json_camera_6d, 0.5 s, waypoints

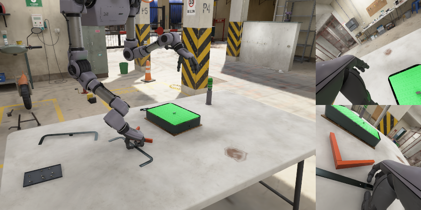R -113 226 1191, 2 93 37, 93 -15 33, 12, tips 15 28 108, 23 65 109, 5 44 74, -11 40 66, -27 38 60. L 177 -214 1421, 7 95 31, -76 -15 63, 96, tips 15 13 122, 26 -106 124, 5 -106 125, -16 -106 122, -40 -102 103. Base. Camera 641, -1 -93 -37
{"right": {"position": [-0.113, 0.226, 1.191], "rotation": [-0.366, -0.339, 0.867, 0.930, -0.151, 0.334], "gripper": 0.012, "thumb": [0.015, 0.028, 0.108], "index": [0.023, 0.065, 0.109], "middle": [0.005, 0.044, 0.074], "ring": [-0.011, 0.040, 0.066], "little": [-0.027, 0.038, 0.060]}, "left": {"position": [0.177, -0.214, 1.421], "rotation": [-0.644, 0.280, -0.712, -0.762, -0.150, 0.630], "gripper": 0.096, "thumb": [0.015, 0.013, 0.122], "index": [0.026, -0.106, 0.124], "middle": [0.005, -0.106, 0.125], "ring": [-0.016, -0.106, 0.122], "little": [-0.040, -0.102, 0.103]}, "base": [0.000, 0.000, 0.000]}

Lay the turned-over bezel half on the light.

{"right": {"position": [-0.114, 0.223, 1.191], "rotation": [-0.366, -0.339, 0.867, 0.930, -0.152, 0.334], "gripper": 0.005, "thumb": [0.016, 0.033, 0.107], "index": [0.022, 0.060, 0.108], "middle": [0.005, 0.044, 0.071], "ring": [-0.011, 0.040, 0.063], "little": [-0.027, 0.038, 0.057]}, "left": {"position": [0.177, -0.214, 1.420], "rotation": [-0.645, 0.278, -0.711, -0.761, -0.154, 0.630], "gripper": 0.096, "thumb": [0.015, 0.013, 0.122], "index": [0.026, -0.106, 0.124], "middle": [0.005, -0.106, 0.125], "ring": [-0.016, -0.106, 0.122], "little": [-0.039, -0.102, 0.104]}, "base": [0.000, 0.000, 0.000]}
